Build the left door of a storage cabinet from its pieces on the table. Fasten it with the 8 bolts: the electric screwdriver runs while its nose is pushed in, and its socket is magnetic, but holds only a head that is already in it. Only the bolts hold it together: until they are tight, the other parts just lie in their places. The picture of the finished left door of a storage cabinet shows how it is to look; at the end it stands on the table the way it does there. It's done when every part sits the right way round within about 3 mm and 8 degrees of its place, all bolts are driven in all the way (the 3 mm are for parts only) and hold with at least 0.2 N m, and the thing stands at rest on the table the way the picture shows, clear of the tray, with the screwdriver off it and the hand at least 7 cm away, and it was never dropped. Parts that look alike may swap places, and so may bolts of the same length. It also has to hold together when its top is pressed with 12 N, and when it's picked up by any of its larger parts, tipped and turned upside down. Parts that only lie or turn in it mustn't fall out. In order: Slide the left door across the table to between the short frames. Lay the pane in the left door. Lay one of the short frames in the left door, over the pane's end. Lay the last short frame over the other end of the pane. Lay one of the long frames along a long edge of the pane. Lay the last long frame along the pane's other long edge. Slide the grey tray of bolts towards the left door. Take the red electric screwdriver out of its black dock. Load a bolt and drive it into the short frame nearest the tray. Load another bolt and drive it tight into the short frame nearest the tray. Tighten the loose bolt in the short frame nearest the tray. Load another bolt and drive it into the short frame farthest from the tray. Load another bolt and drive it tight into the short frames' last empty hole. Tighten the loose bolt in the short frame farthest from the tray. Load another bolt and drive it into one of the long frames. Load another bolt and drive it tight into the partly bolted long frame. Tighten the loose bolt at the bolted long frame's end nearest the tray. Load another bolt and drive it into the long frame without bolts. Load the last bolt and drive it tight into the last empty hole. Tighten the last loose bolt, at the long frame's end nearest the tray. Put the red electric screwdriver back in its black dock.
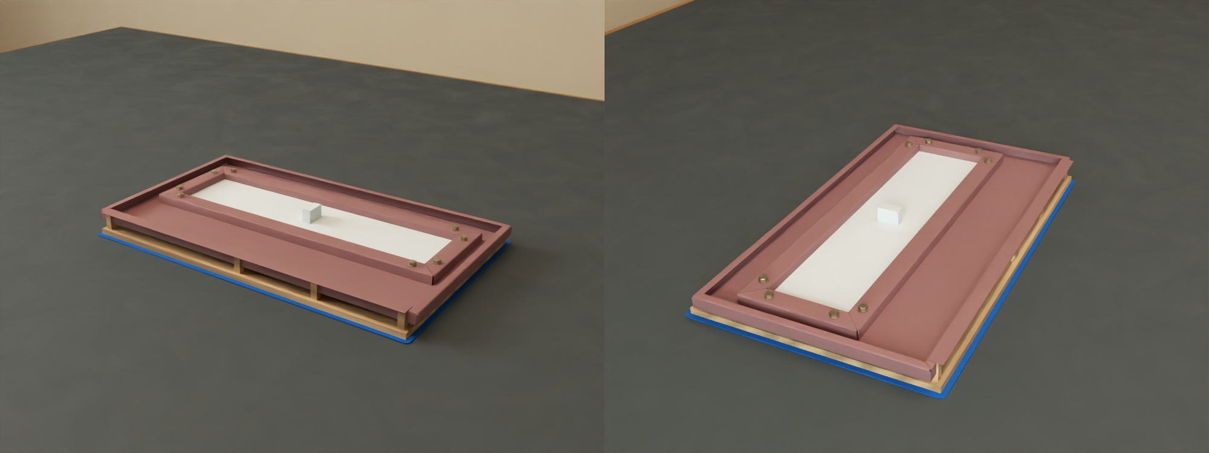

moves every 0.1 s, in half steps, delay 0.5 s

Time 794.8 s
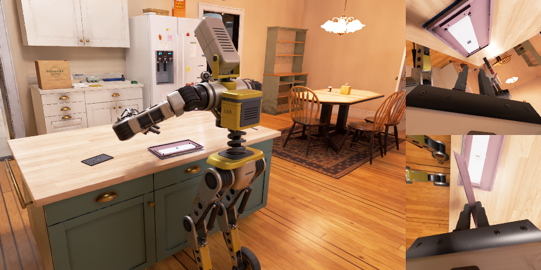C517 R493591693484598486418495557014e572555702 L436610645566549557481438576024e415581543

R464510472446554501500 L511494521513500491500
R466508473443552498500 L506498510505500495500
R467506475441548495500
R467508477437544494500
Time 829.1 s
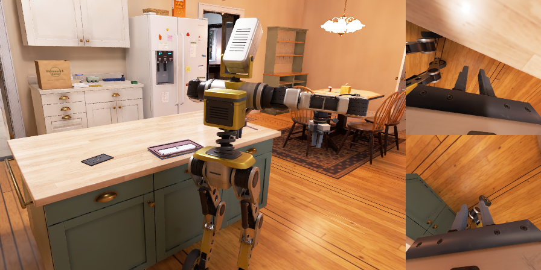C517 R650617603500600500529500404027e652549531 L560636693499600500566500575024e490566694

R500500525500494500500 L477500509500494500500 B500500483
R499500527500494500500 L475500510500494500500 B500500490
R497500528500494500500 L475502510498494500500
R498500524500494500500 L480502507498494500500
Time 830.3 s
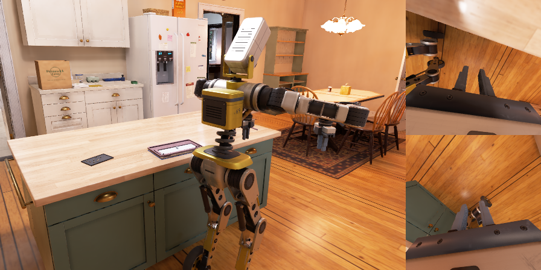C517 R652617593499600500521500402027e647555521 L569636690499600500572500569024e500565701

R500500500
hold
B504500498
R501500494 L504500499500502500500 B512500493
R503502488500504500500 L513502497 B523500486
R503502482500506500500 L520502495500504500500 B535499479
R501502480500506500500 L520500493500506500500 B545499474
R501502480 L520500495500506500500 B552499469
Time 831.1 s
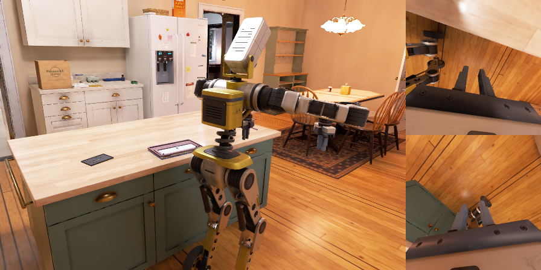C517 R652617593500600500521500402027e647555521 L569636690499600500572500569024e500565701

R498500483500504502500 L516500494500504500500 B557498466
R500500485 L512500495500504500500 B562498463
R501500488500504500500 L512500495 B565498461
R500500492 L509502496500502500500 B565497461
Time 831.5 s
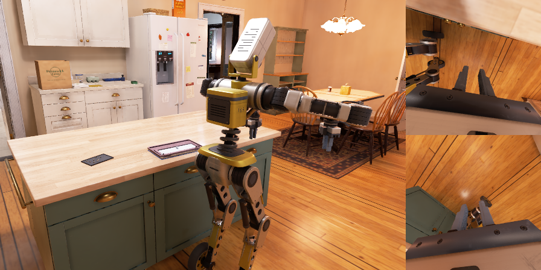C517 R660617592500600501514501401027e650554521 L585636695500600500577500564024e514565709

B563497462
B560498464
R499500504 L495500503 B555499467
R502500509500498500500 L492500506500498500500 B548499472
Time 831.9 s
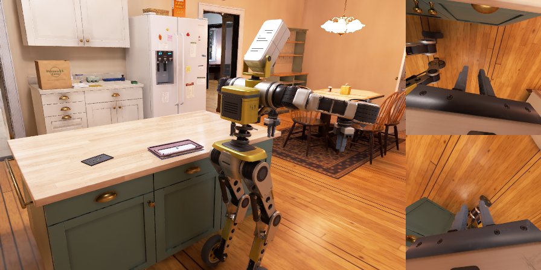C517 R679617593499600501500501400027e658553523 L619636706500600500585500552024e548566727

R503500511500496500500 L490498506500496500500 B539499477
R505500514500496500500 L488498507500496500500 B529499482
R504498516500496500500 L485498509500496500500 B518500488
R505498520500494500500 L483500510500494500500 B508500495
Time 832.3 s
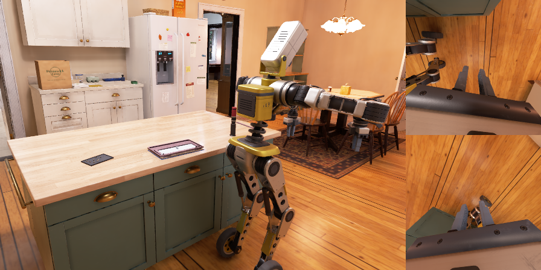C517 R699617594500600501487501401027e670552527 L653637714500600500591500541024e586566743

R505498520500494498500 L480500513500494500500
R504498517500496498500 L485498511500496500500
R503500511500498500500 L492498506
L497500503500498500500
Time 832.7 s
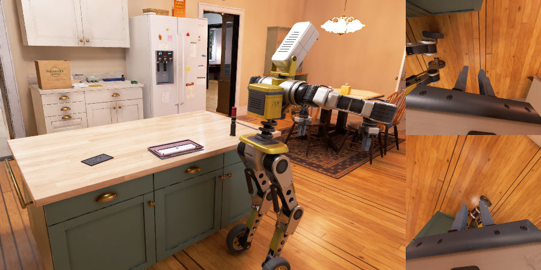C517 R712617597499600500483500401027e680553532 L671637718499600500593501538024e609566752

R500500502
hold
hold
hold
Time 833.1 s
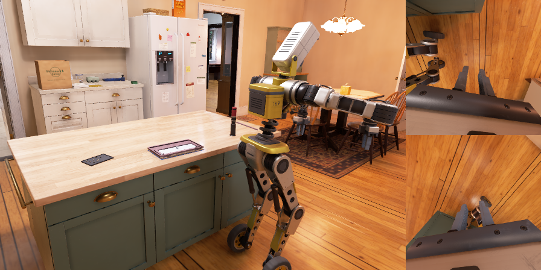C517 R713617601500600500487500401027e684555535 L669636721499600500591501541024e608565755

hold
hold
hold
hold
hold
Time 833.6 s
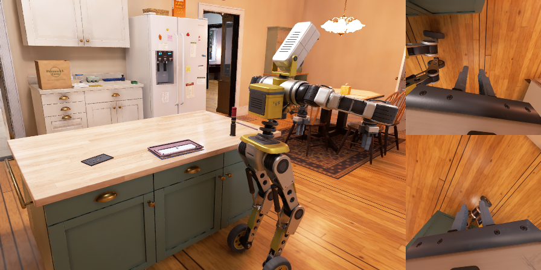C517 R713617602500600500487500401027e685556536 L669636721499600500591501541024e607565755

hold
L497500505500506500500
L489500512500514500500
L477500527500530500500
L466500545498550501500
L455500561498566501500
L444498574498580501500
L438498579496586501500
L441498578496588501500
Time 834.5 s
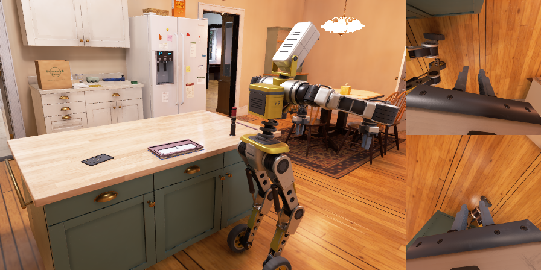C517 R713617602500600500487500401027e685555536 L668636722499600500593501537024e606565756

L441498578496590501500
L440498580496590501500
L438498581496588501500
L438498581496588501500
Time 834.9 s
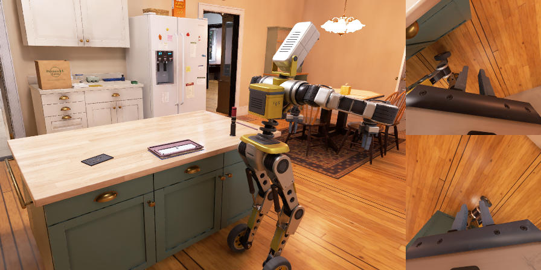C517 R713617602500600500487500401027e685555536 L658636735498600499599502489024e594561760

L438498581496588501500
L440498580494590499500
L441498578494590499500
L438496579494590500500
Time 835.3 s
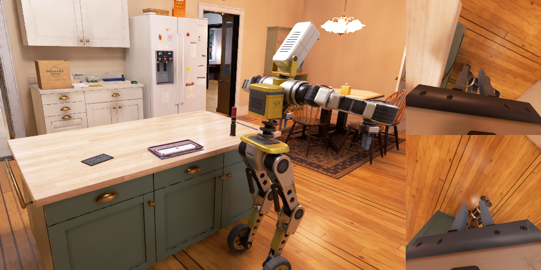C517 R713617602500600501487500401027e685555536 L645636753496600498571501430024e579557761

L438496579494588500500
L440496580492588498500
L444496574492584498500
L448498567494576499500
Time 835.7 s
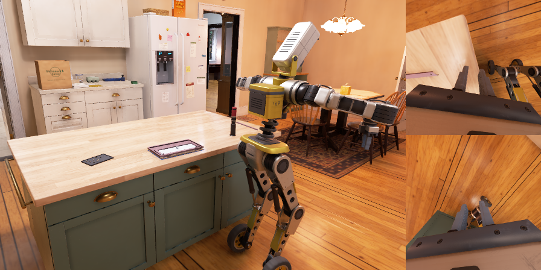C517 R713617602500600500487500401027e685555536 L631635771495600497512497401024e568554760

L460498552496560499500
L475500533496540499500
L487502517498522500500e506494501
hold
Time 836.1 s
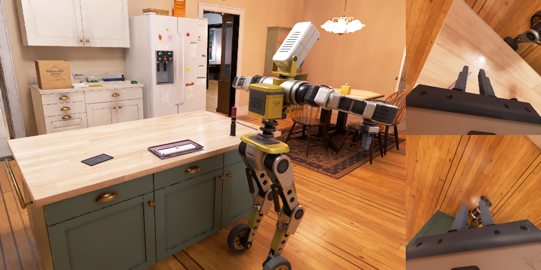C517 R713617602500600500487500401027e685555536 L618635788493600496448493415024e562553759

hold
L500500500
hold
hold
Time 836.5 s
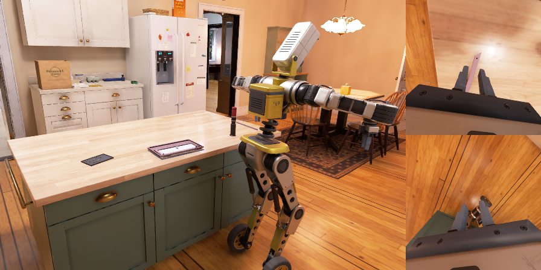C517 R713617602500600500487500401027e685555536 L609634800492600495416490447024e562553759

hold
hold
hold
hold
hold
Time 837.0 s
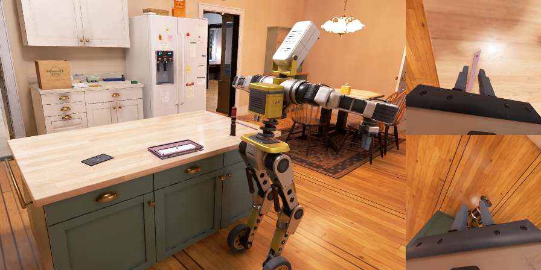C517 R713617602500600500487500401027e685555536 L608634801492600495414490450024e562552759

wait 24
L495508503
L490520508500498502500
L480538513500496502500
L471554517500496500500
L475552516500496500500
L485542511
L495528505
L498516501
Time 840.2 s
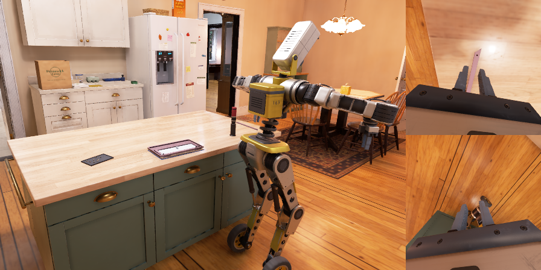C517 R713617602500600500487500401027e685555536 L607636801491599495414490449024e563553759

L500508500
hold
hold
L500502500500500500476
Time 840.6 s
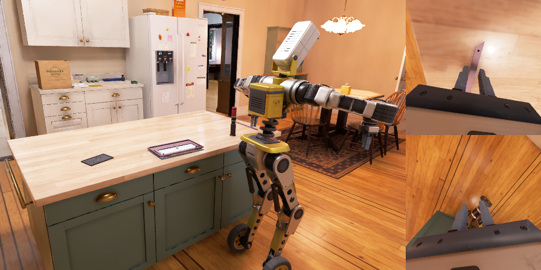C517 R713617602500600500487500401027e685555536 L602647805491599494416489447024e566557760

hold
hold
hold
hold
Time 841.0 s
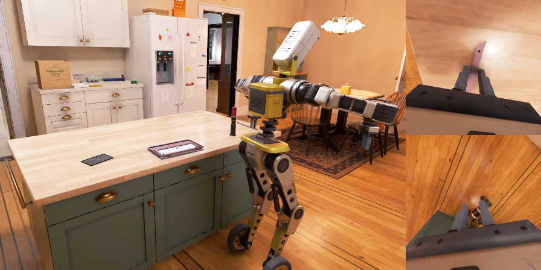C517 R713617602500600500487500401027e685555536 L602649805491599495416490447024e567558760

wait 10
L500498500
L498492500
L498480501
L500464498
L504450493
L510436484
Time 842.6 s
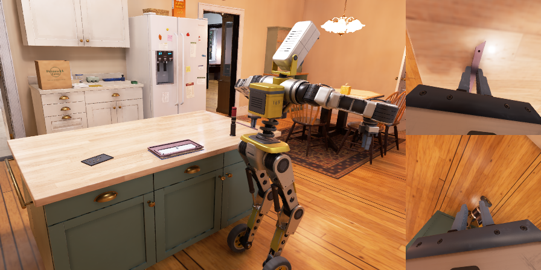C517 R713617602500600500487500401027e685555536 L602649805491599495416489447014e567558760

L520428472
L525422459
L529418450
L531416444
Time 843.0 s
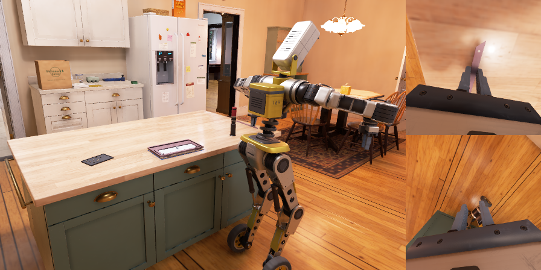C517 R713617602500600500487500401027e685555536 L602645805491599495416490447014e565556759

L534418441
L534420441
L533422444498500501500
L535420445
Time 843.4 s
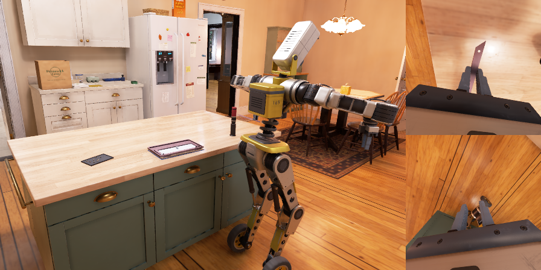C517 R713617602500600500487500401027e685555536 L606629799491600495416490447014e558550758

L534422447
L531428450
L525440459
L516460471
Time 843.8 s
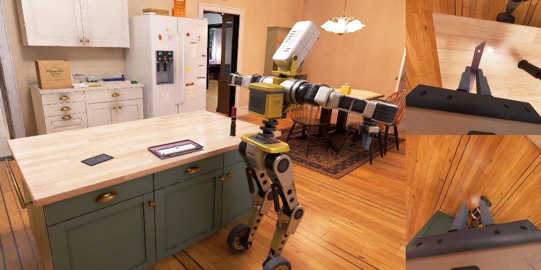C517 R713617602500600500487500401027e685555536 L613611786491600496416490447014e553547756

L508478484
L504490493
hold
hold
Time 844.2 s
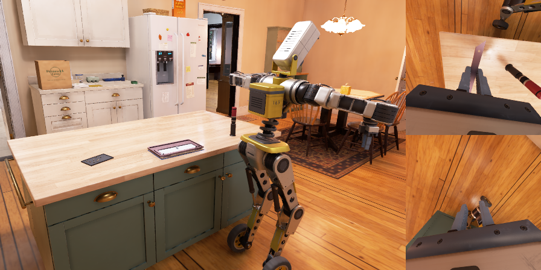C517 R713617602500600500487500401027e685555536 L620594774491599495416490447014e556546757

hold
hold
hold
R500500502 L498500501 B495500503
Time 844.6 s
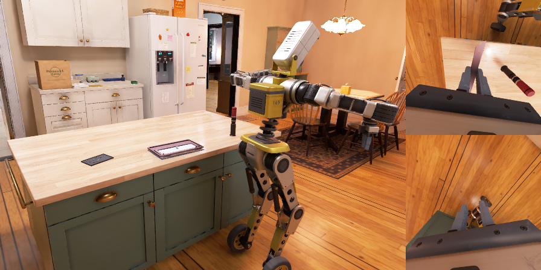C517 R713617602500600500487500401027e685555536 L622588770491599495416489447014e558546758

R502500507500498500500 L491500502500498500500 B486500510
R502498515500496500500 L479500503500496500500 B475500519
R502498525500494500500 L468498504500494498500 B464499526
R503498528500494498500 L466498506500494498500 B454498533
R502498525500494498500 L467498502500494500500 B446498538
R500498523500494500500 L471500501500494500500 B441498543
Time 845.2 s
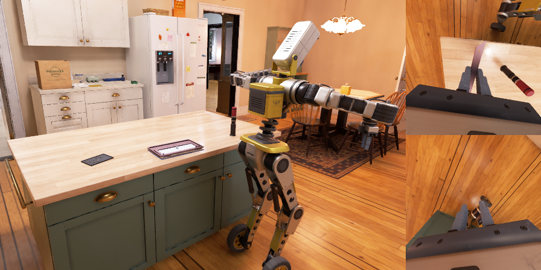C517 R713617602499600500488500401027e684555536 L620588770490599494416489446014e557546758

R499500520500496500500 L475500502500496500500 B437498546
R500500516500496500500 L482500499500496500500 B435497547
R500500508 L490498498 B436497546
B439497544
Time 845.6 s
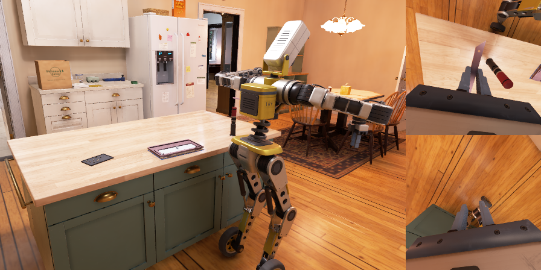C517 R701617609500600500501500400027e682557539 L586588763492599493424489436014e529545744

R501502496 L506500501 B443498542
R502502492500502500500 L510500501500502502500 B449498537
R503500486500504500500 L516500502500504502500 B457499531
R507500481500504500500 L526500505500504500500 B467499524
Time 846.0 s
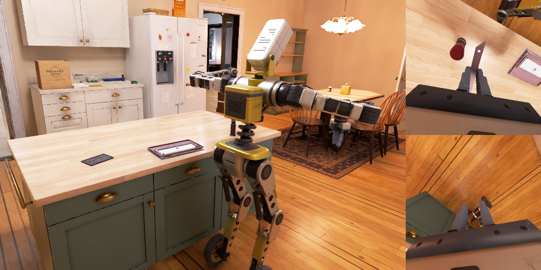C517 R678617613499600500518500402027e672558542 L539588745493599492437490423014e487545717

R507502479500506500500 L529500507500506500500 B478499517
R506502475500506500500 L533500508500506500500 B489500509
R506502475500506502500 L533502508500506502500 B498500504
R504500483500504502500 L523502508500504502500 B501500507
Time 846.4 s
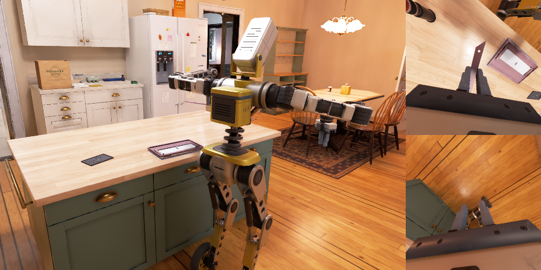C517 R659617610500600500529500404027e661558539 L506588725494599491446489417014e456545689

R503500497 L505500503 B501500514
R497500512500498500500 L485498496500498498500 B499500522
R495500521500494498500 L473500493500494498500 B499500530
R494500525500494498500 L470500490500494500500 B499500537
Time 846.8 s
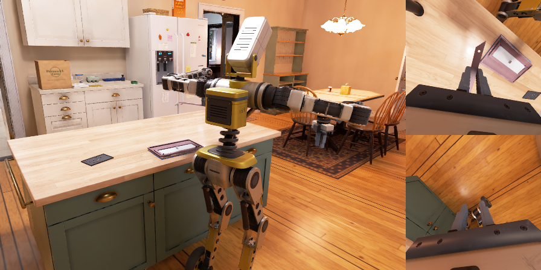C517 R654617603500600500530500404027e656557532 L501587718494599491446490417014e447545680

R493500527500494500500 L470500490500494500500 B500500544
R491500527500494500500 L472500489500494500500 B500500550
R492498523500494500500 L474500487500494500500 B500500555
R491500520500494500500 L478500488500494500500 B500500560
